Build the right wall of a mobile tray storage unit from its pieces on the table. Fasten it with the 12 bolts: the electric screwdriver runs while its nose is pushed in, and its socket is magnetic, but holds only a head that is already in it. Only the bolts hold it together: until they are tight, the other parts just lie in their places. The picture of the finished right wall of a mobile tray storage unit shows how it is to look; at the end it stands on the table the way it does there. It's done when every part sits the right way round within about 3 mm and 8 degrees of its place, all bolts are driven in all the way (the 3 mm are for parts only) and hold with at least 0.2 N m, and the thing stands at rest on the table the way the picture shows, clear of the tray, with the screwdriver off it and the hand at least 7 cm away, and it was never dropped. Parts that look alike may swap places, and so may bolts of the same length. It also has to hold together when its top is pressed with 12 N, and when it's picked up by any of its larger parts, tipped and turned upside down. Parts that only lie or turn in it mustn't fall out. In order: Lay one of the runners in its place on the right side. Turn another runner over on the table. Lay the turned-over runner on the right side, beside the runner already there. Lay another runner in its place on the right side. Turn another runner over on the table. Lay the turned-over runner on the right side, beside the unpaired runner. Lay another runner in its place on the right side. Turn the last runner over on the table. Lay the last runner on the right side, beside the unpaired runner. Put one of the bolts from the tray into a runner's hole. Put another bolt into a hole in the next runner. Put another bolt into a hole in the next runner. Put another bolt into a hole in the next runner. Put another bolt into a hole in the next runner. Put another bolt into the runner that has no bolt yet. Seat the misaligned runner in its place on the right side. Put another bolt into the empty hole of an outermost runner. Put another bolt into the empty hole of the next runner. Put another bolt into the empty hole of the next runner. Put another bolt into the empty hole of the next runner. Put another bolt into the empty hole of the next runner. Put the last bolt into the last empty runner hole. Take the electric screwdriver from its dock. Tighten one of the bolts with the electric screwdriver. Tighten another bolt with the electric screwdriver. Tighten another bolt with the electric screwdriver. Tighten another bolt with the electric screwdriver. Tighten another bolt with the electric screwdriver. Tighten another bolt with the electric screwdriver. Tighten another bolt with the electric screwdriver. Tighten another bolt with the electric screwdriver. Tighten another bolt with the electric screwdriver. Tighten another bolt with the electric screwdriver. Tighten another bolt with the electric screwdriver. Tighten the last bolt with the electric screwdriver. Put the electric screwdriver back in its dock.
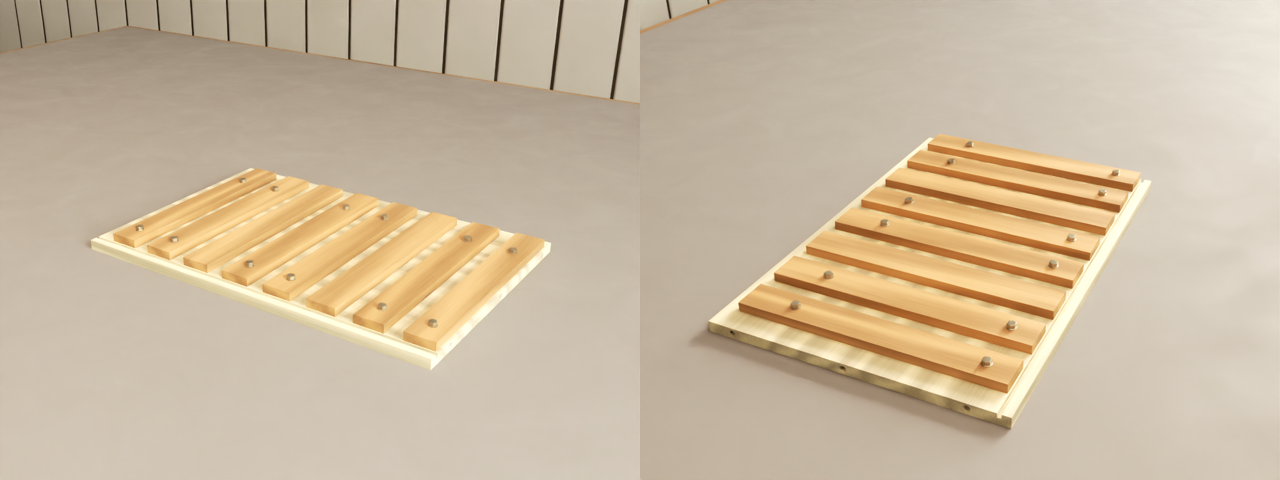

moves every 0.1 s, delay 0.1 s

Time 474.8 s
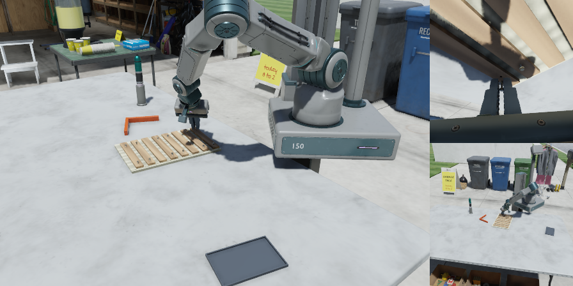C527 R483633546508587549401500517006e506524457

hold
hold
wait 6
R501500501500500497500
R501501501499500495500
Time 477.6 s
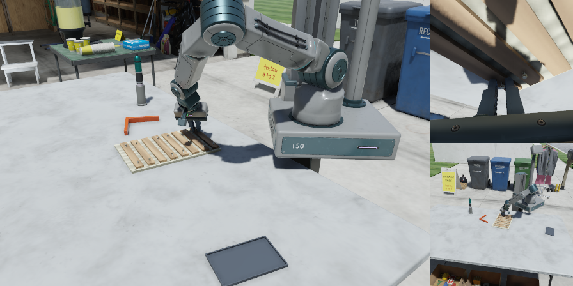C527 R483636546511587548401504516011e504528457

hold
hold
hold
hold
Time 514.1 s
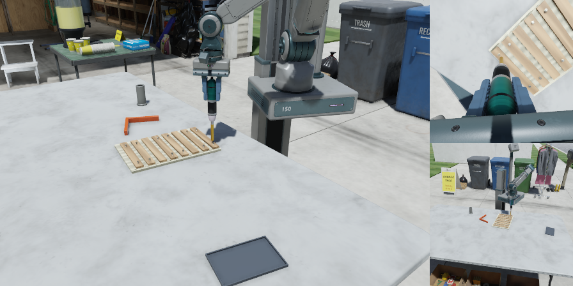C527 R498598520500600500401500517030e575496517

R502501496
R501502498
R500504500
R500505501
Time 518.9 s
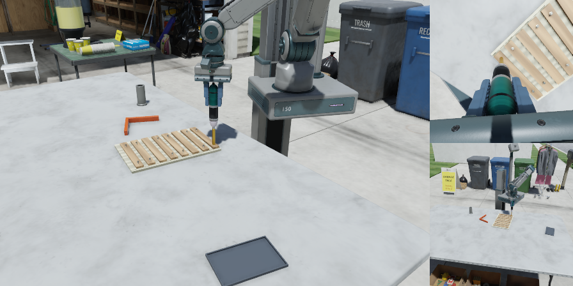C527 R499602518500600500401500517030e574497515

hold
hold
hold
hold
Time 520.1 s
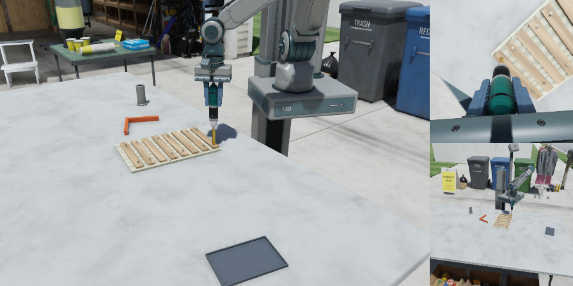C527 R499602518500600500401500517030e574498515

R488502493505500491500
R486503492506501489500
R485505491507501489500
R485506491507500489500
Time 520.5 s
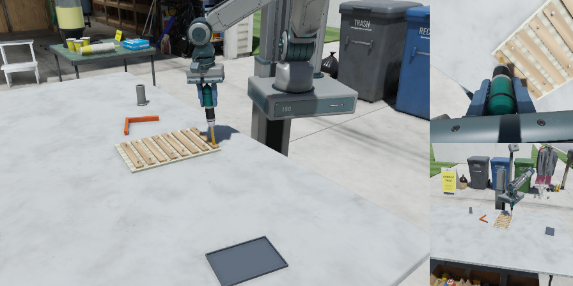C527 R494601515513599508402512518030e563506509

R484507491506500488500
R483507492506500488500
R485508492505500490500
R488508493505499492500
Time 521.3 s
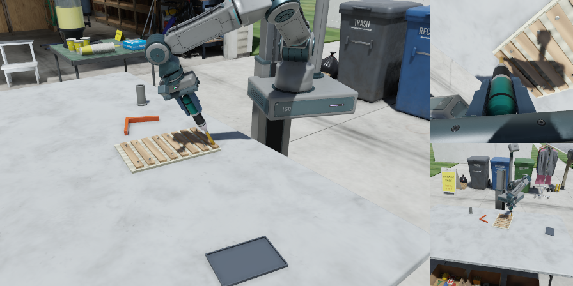C527 R484604510540589523409536521030e542522504

R498494499499500502500
R500490501499501503500
R504488503497501507500
R511486506493501514500
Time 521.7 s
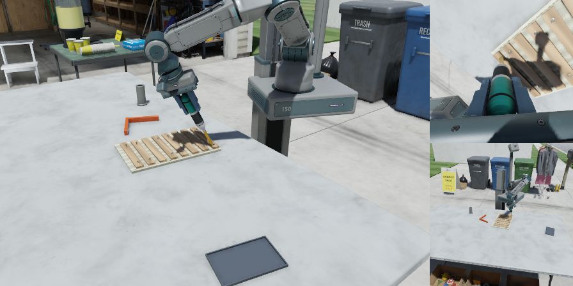C527 R483602509537591521408533521030e545518505

R517486509490500519500
R522487512489500521500e556459517
R520491511489499519500
R514497508492499514500
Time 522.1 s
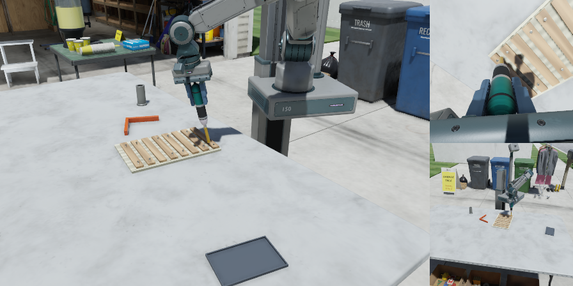C527 R490597513510599506402509518030e567501512

R508500505496499508500
R503501502499500504500
hold
R500499500500500500500
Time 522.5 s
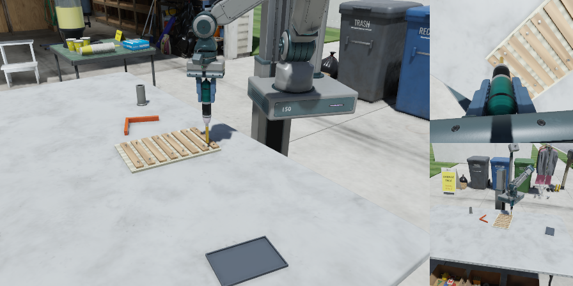C527 R494597515499600501401499517030e572498515

hold
hold
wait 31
R499499500
R497500499
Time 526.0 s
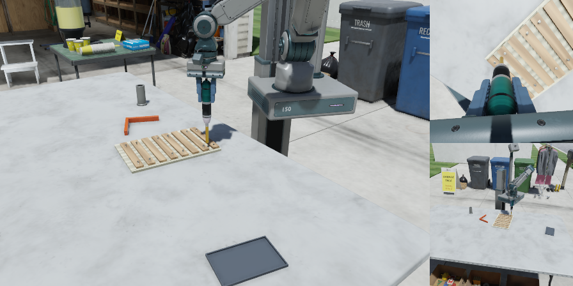C527 R493597515499600501401499517030e571498515

R494500497499500500500
R493500496
R493500496
R496501497
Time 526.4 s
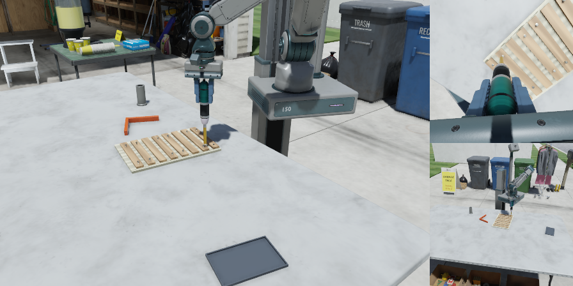C527 R491598514500600500401500517030e569499514

R499502499
R500504501
R500505500
R499506500
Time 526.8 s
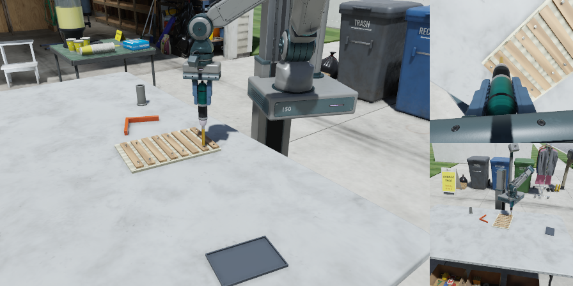C527 R490599513500600500401500517030e568500513

R499506499
hold
R500504499
hold
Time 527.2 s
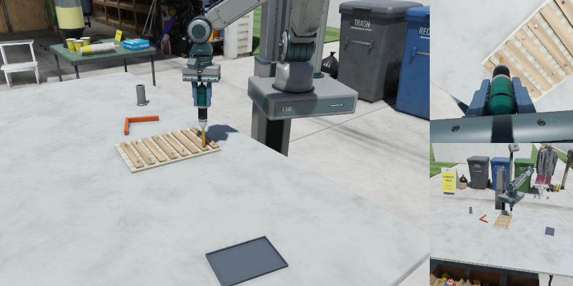C527 R490600513500600500401500517030e568500513

hold
hold
hold
hold
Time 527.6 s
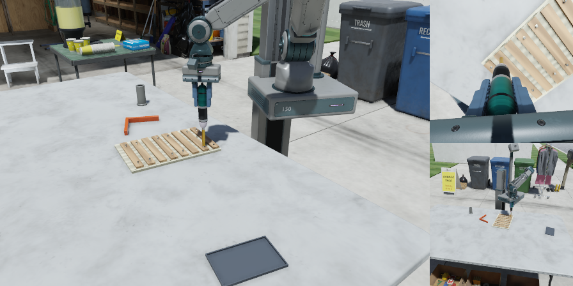C527 R490600513500600500401500517030e568500513

hold
R499504499
hold
hold
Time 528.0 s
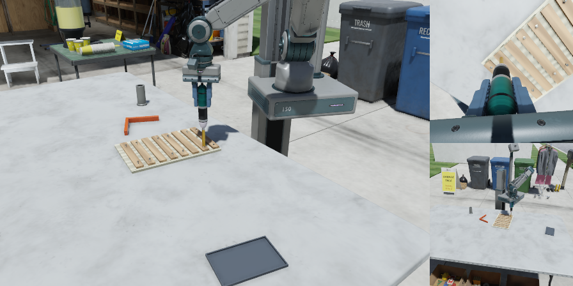C527 R490601513500600500401500517030e567500513

hold
hold
hold
R500504499
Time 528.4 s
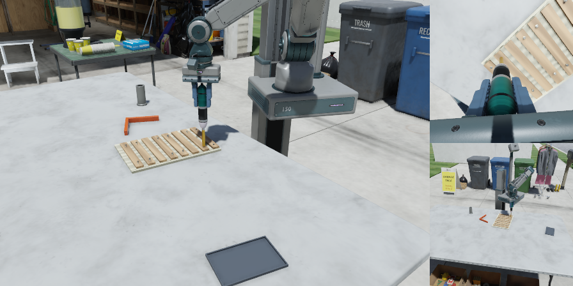C527 R490601513501600500401500517030e567500513

hold
hold
hold
hold
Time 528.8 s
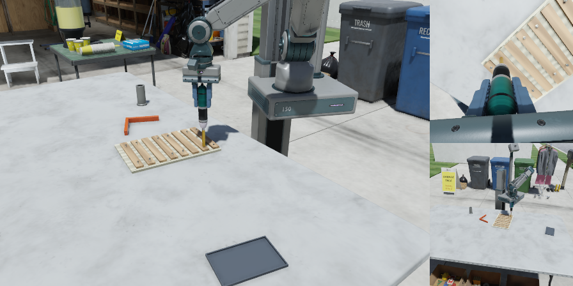C527 R490601513500600500401500517030e567500513

R500503499
hold
hold
hold
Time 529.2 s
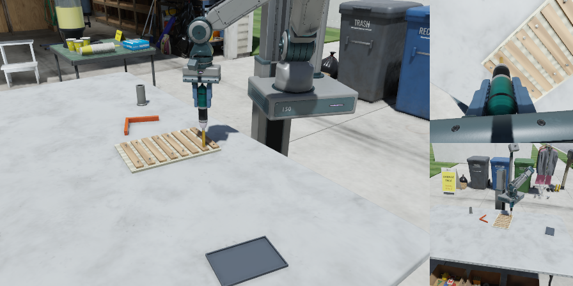C527 R490601513500600500401500517030e568500513

hold
R499504499
hold
hold
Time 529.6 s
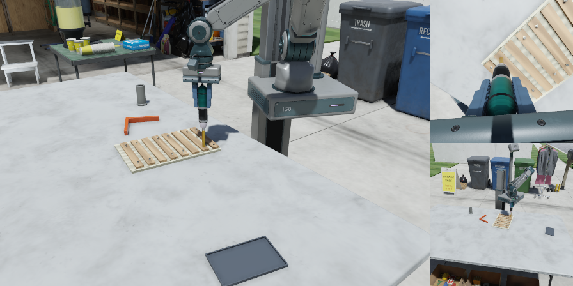C527 R490601513500600500401500517030e567501513

R500503500
hold
R500504499
hold
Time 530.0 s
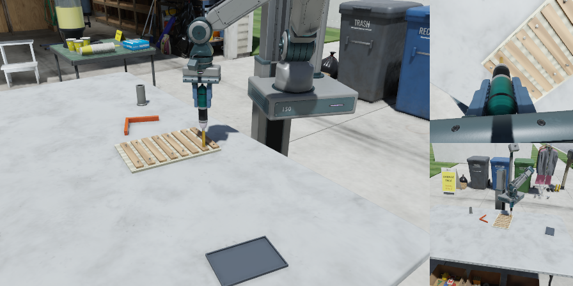C527 R490601513500600500401500517030e567500513

hold
hold
hold
hold
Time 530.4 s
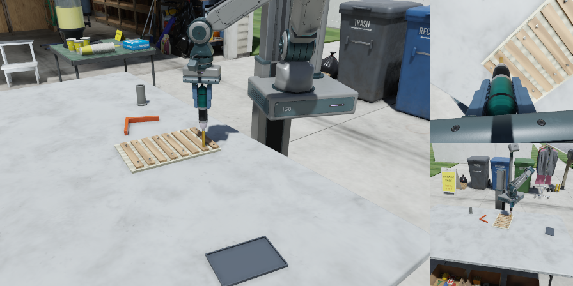C527 R490601513500600500401500517030e567501513

hold
hold
hold
hold
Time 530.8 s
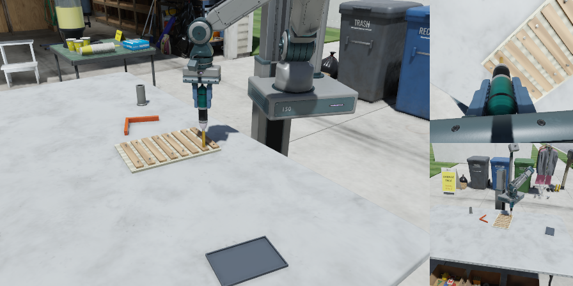C527 R490601513500600500401500517030e567501513

hold
hold
R499503499
hold
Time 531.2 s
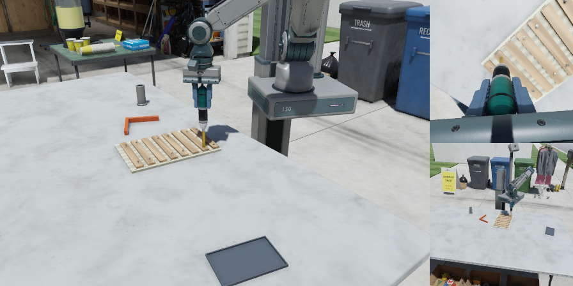C527 R490601513500600500401500517030e567501512

hold
hold
hold
hold
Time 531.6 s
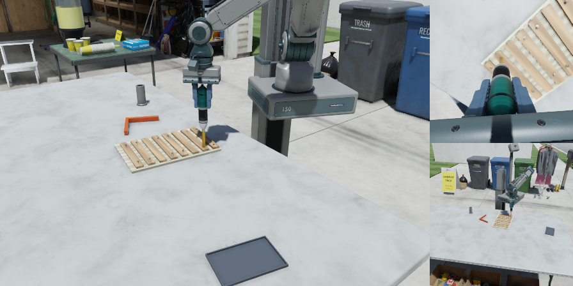C527 R490601513500600500401500516030e567501512

hold
hold
hold
hold
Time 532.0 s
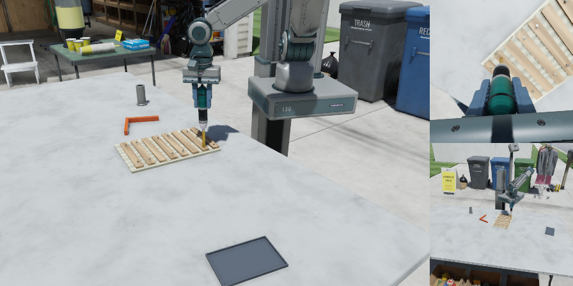C527 R490601513500600500401500517030e567501512

hold
hold
hold
hold
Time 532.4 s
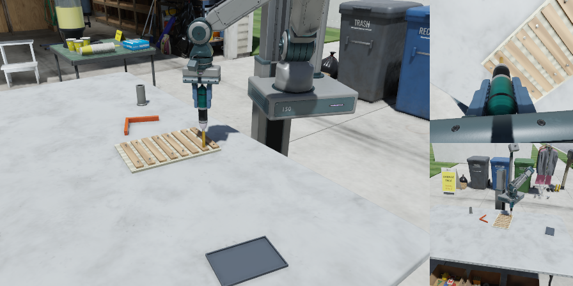C527 R490601513500600500401500517030e567501512

hold
hold
hold
hold
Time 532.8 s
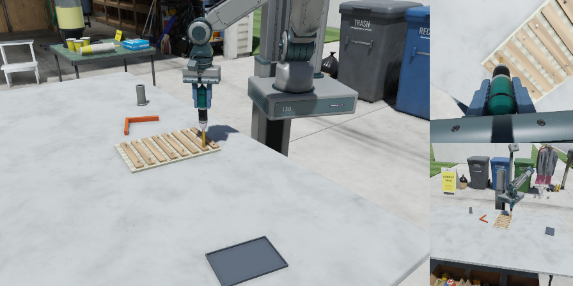C527 R490601513500600500401500517030e567501512

hold
hold
hold
hold
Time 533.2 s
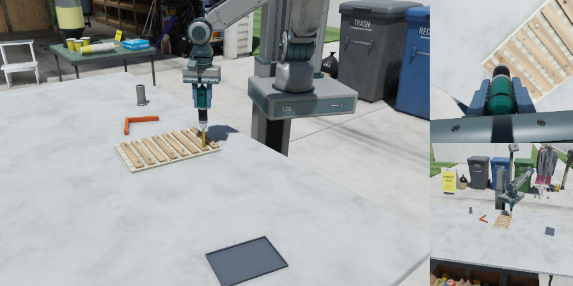C527 R490601513500600500401500517030e567501512

hold
hold
hold
hold
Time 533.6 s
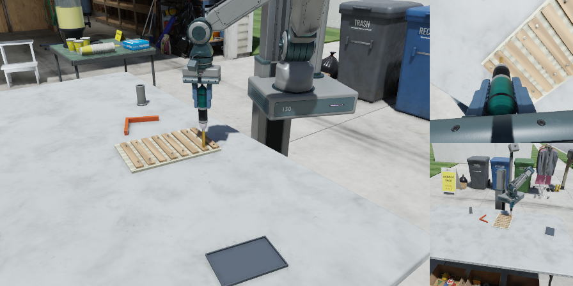C527 R490601513500600500401500517030e567501512

hold
hold
hold
hold
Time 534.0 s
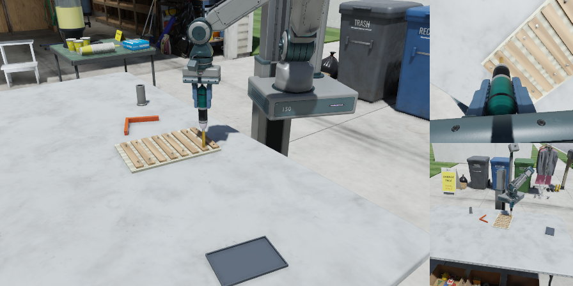C527 R490601513500600500401500517030e567501512

hold
hold
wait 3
R499503499500500500500
R494502496502500497500
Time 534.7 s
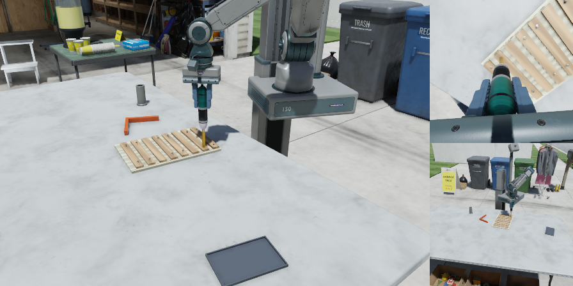C527 R490601513501600501401500517030e567501512

R489501493504500493500
R485502491505501490500
R483503491505501490500
R483505490505500490500
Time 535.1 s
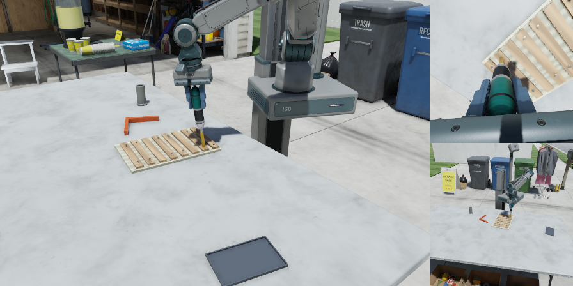C527 R485601510515598509403513518030e557508508

R482506490506500489500
R482507490505500489500
R484507491505500490500
R486506492504500492500
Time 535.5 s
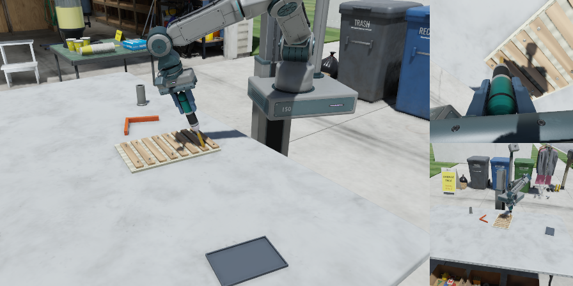C527 R478603507533592518407530520030e541520506

R488505494503499494500
R492503496501499497500
R496500498501500499500
R498497498
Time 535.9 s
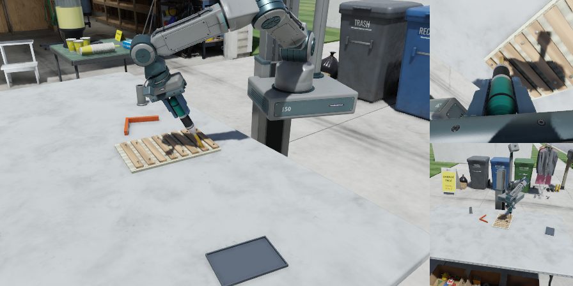C527 R475604505540589522409536521030e534526506

R497495498
R498491499498500502500
R499489500497501505500
R501487501494501512500
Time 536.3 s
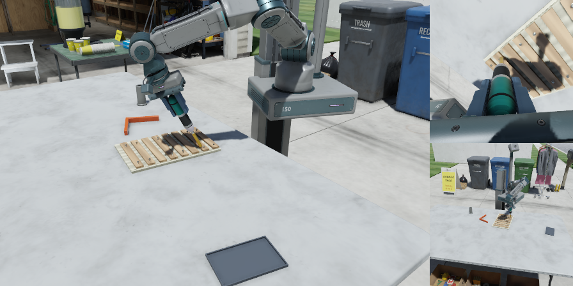C527 R474602504536591520408533521030e536523507

R503486501491501518500e539469500
R505486502489500521500
R506489503489499521500
R504494503492499516500
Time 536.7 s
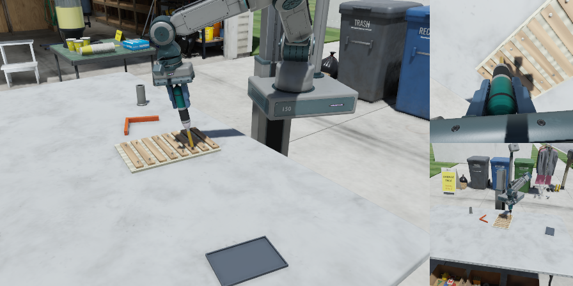C527 R475597505509599505402508518030e553510508

R503498502495499510500
R501501501497500505500
R501500501499500502500
hold
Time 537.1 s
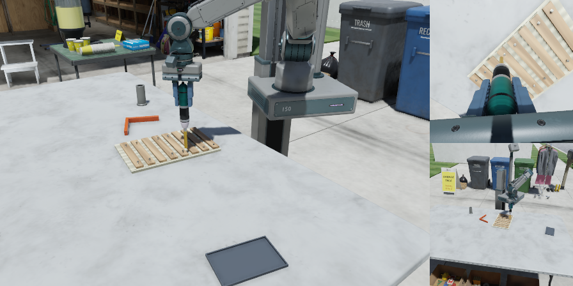C527 R476597506499600500401499517030e558506510

hold
hold
R500499500
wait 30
R500499500
R498500499
R495501497
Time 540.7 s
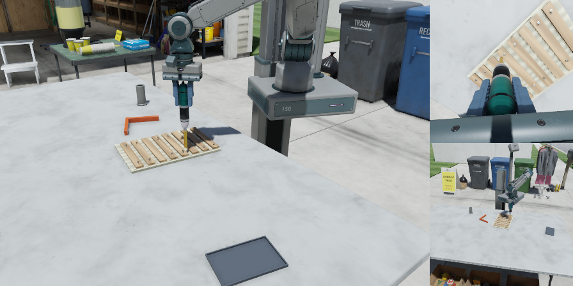C527 R476597505499600500401499517030e558506510

R494501496
R495501496
R497501498
R499502499
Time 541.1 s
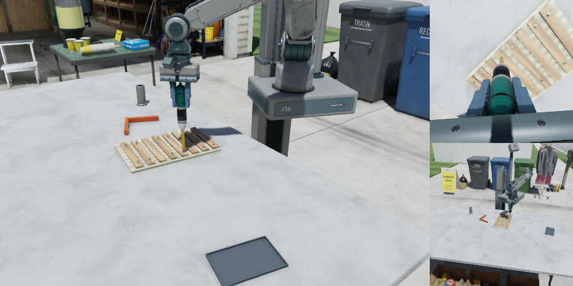C527 R474598504500600500401500517030e556507509

R500504500
R500506501
R500506501
R499508500
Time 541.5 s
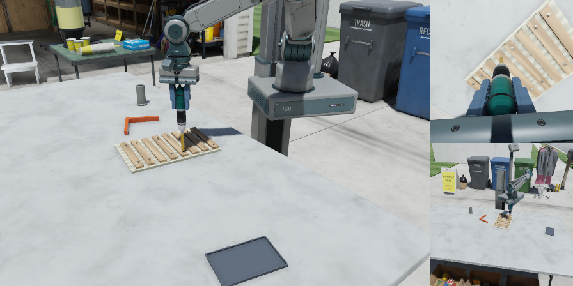C527 R474599504500600500401500517030e555508508

R500507500
hold
hold
R500504500
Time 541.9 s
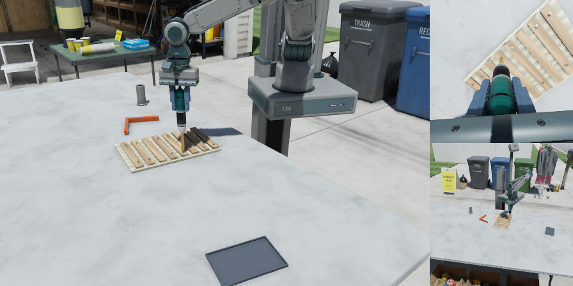C527 R474600504500600500401500517030e555508508

hold
hold
hold
hold
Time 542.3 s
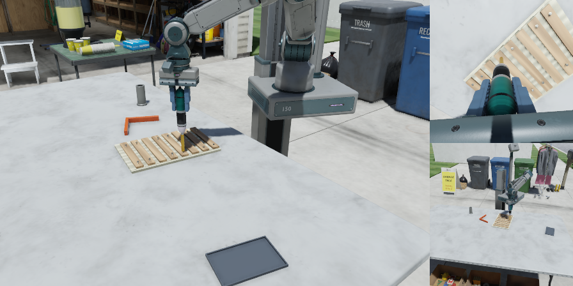C527 R474600504500600500401500517030e555508508

hold
hold
hold
hold
